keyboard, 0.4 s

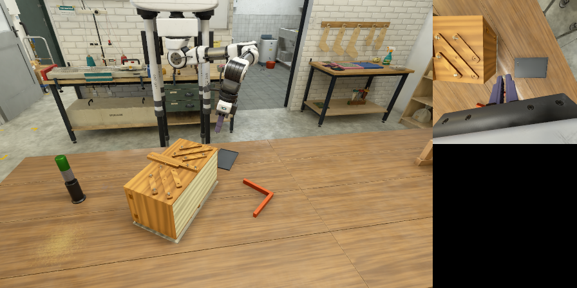R 13 403 748, -24 97 -2, 16 6 99, 6. Base. Camera 1380, 1 54 84, 100 -2 0

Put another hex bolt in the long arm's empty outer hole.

> a14 f8 s65 i5 q2 j16 x6
